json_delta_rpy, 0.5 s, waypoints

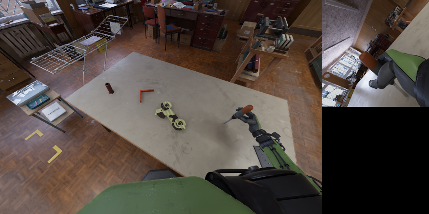R 449 -524 922, 69 73 4, 73 -68 -8, 38, tips 15 20 125, 24 73 126, 6 73 126, -10 43 57. Base. Head -5 54. Camera 123 -7 1487, 59 -5 -81, -9 -100 0

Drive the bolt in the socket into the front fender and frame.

{"arm": {"position": {"x": 3.8, "y": 3.3, "z": -2.0}, "rotation": {"roll": -4.5, "pitch": 4.7, "yaw": -0.1}, "grip": 0.39, "thumb": {"thumb_x": 0.2, "thumb_y": 0.7, "thumb_z": 0.0}, "index": {"index_x": -0.1, "index_y": -0.9, "index_z": 0.0}, "middle": {"middle_x": 0.4, "middle_y": -0.6, "middle_z": -0.1}, "ring": {"ring_x": 0.0, "ring_y": -0.4, "ring_z": 1.1}}}
